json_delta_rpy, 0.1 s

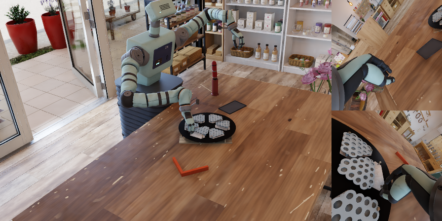R 538 -329 39, -3 2 -100, 73 -68 -3, 0, tips 15 31 90, 16 45 92, 5 37 56. L 469 332 296, 0 0 -100, -98 18 0, 10, tips 13 -27 105, 18 -51 105, 3 -50 105. Base. Camera 1396 -1573 1007, -55 68 -48, 80 60 -7

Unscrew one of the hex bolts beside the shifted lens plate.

{"right": {"rotation": {"roll": -0.1, "pitch": -0.5, "yaw": 3.4}, "index": {"index_x": 0.9, "index_y": -0.8, "index_z": -0.9}}}
